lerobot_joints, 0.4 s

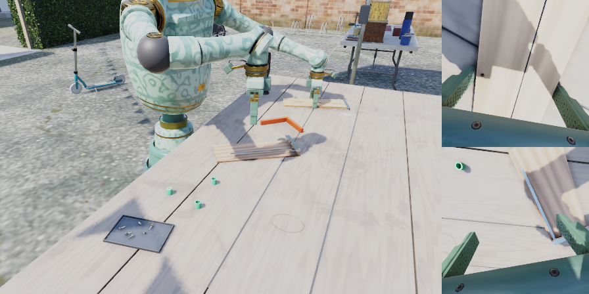R joints 85 49 -83 108 117 -110 74, 466 -230 195, 0 0 -100, -34 94 0, 110. L joints 56 46 -58 57 94 -90 51, 530 448 14, 0 0 -100, 32 -95 0, 110. Torso joints 329. Base. Camera 778 -1100 577, -39 79 -48, 90 44 0
{"right_j1.pos": 85.2, "right_j2.pos": 49.0, "right_j3.pos": -82.8, "right_j4.pos": 107.5, "right_j5.pos": 117.4, "right_j6.pos": -110.2, "right_j7.pos": 73.6, "right_grip.pos": 100, "left_j1.pos": 56.3, "left_j2.pos": 46.4, "left_j3.pos": -58.4, "left_j4.pos": 57.2, "left_j5.pos": 93.6, "left_j6.pos": -89.7, "left_j7.pos": 50.9, "left_grip.pos": 100, "t1.pos": 328.8, "forward.pos": 0.0, "left.pos": 0.0, "turn_left.pos": 0.0}

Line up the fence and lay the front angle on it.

{"right_j1.pos": 85.2, "right_j2.pos": 49.0, "right_j3.pos": -82.8, "right_j4.pos": 107.5, "right_j5.pos": 117.4, "right_j6.pos": -110.2, "right_j7.pos": 73.6, "right_grip.pos": 100, "left_j1.pos": 56.4, "left_j2.pos": 46.3, "left_j3.pos": -58.4, "left_j4.pos": 56.9, "left_j5.pos": 93.6, "left_j6.pos": -89.8, "left_j7.pos": 50.8, "left_grip.pos": 64, "t1.pos": 328.8, "forward.pos": 0.0, "left.pos": 0.2, "turn_left.pos": 0.0}
